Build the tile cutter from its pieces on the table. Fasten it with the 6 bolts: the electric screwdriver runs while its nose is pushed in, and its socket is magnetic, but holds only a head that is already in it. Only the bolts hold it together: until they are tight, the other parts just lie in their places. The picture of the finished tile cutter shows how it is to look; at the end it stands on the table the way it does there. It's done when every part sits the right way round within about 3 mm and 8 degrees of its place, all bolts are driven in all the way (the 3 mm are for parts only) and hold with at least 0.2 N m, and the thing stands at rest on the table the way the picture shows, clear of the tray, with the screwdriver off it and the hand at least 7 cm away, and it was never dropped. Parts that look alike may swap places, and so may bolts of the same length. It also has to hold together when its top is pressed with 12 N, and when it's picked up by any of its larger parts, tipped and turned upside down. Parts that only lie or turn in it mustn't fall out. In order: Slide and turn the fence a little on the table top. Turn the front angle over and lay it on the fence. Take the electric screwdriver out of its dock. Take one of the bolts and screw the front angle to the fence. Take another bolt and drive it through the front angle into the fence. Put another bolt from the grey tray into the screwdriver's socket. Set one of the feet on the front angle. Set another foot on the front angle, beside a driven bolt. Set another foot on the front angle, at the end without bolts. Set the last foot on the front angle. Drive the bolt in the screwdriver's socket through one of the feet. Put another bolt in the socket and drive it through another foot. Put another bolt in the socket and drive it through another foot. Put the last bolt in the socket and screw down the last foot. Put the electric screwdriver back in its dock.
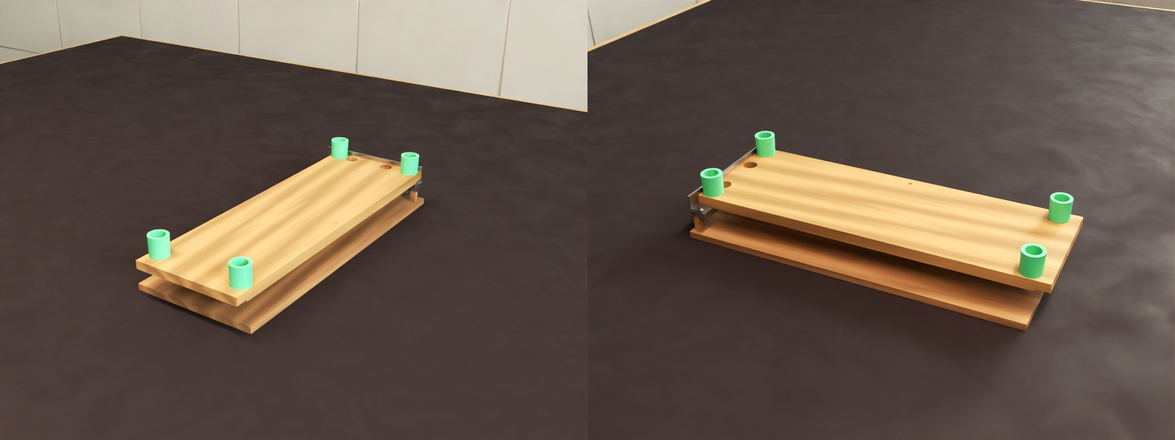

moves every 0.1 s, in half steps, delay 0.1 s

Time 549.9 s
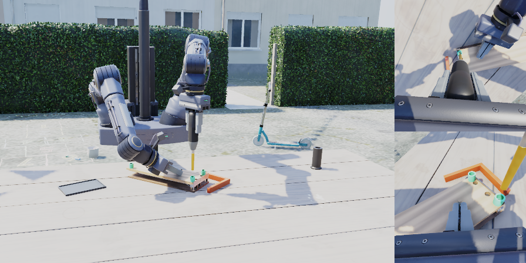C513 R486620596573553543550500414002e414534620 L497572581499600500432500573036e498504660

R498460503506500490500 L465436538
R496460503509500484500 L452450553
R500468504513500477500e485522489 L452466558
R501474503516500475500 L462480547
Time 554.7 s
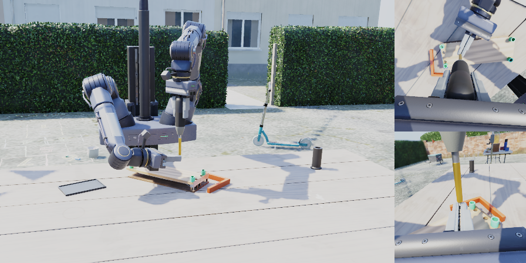C513 R485606595585515550550500414002e405544616 L485567595499600500420499560036e495491672

L501498507498462499500
L497498505501462498500
L497496501501462498500
L497496501500462500500
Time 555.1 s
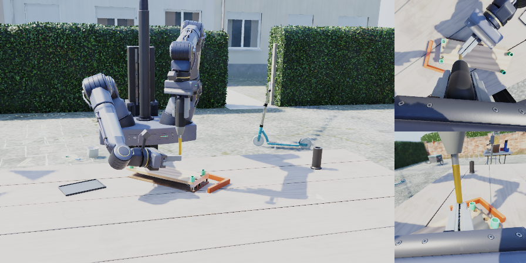C513 R485606595585515550550500414002e405544616 L485567596500600499406500534036e493491673

L500496500500462500500
L501496503500464500500
L503496504500462500500
L502496505500462500500
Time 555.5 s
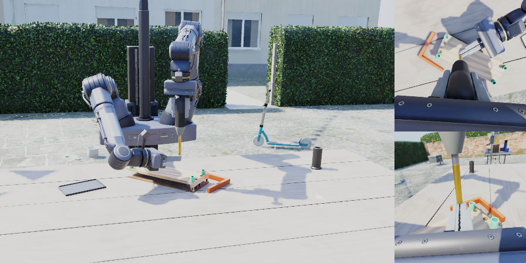C513 R485606595585515550550500414001e405544616 L485567596499600499400499505036e491491673

L500496504501462498500
L498498503501462498500
L499498502501462498500
L499498502501462498500
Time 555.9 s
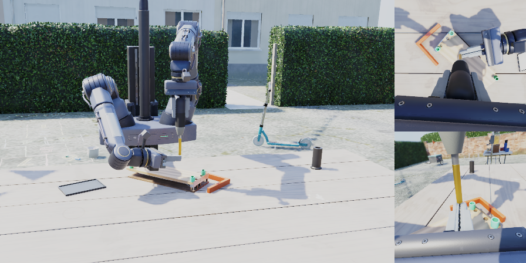C513 R485606595585515550550500414001e405544616 L485567596500600499403500476036e488491673

L499496502500462500500
L501496503500462500500
L501496503500464500500
L499498502500462500500
